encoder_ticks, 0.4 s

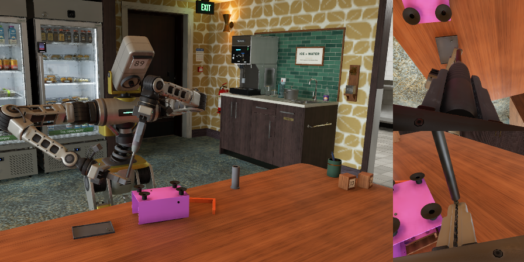R joints 106 72 -137 120 -130 -10 15, 448 -167 955, 55 76 -35, 83 -52 19, 2. L joints 101 1 -75 70 -79 90 135, 451 -109 1114, 1 -32 -95, 89 -44 16, 32. Torso joints 404. Base. Camera 1692 -629 1411, -83 52 -20, 53 85 2
3258,2865,494,3412,565,1938,2218,2,3202,2064,1191,2849,1150,3071,3580,32,404,0,0,2048

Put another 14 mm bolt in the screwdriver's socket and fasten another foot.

3258,2865,495,3413,565,1938,2218,0,3195,2067,1187,2856,1147,3065,3581,22,405,0,0,2048
